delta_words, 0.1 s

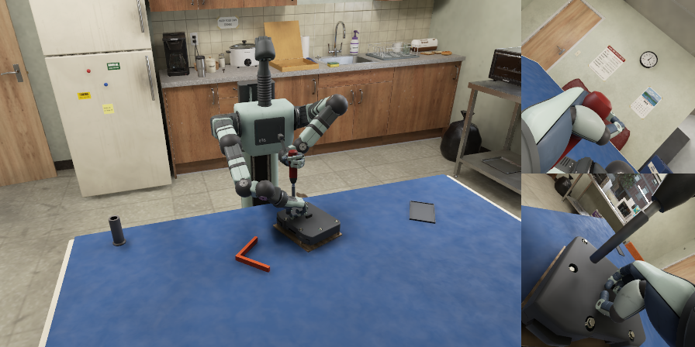R 123 796 1224, 23 97 6, 94 -24 26, 0, tips 14 30 90, 16 49 92, 5 37 62, -8 34 55. L 83 564 1241, -50 -23 -83, -87 13 48, 0, tips 17 -23 103, 17 -30 99, 5 -38 69, -9 -35 66. Base. Camera 1615, -1 44 90, 100 3 0

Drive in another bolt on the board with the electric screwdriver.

R up 4 near 1 tipaway 0 open 1t499500501i500500500m500500499r500500500 L right 31 up 1 near 18 tipaway 0 open 1t501479494i505520483m501502492r500501490 B500500500
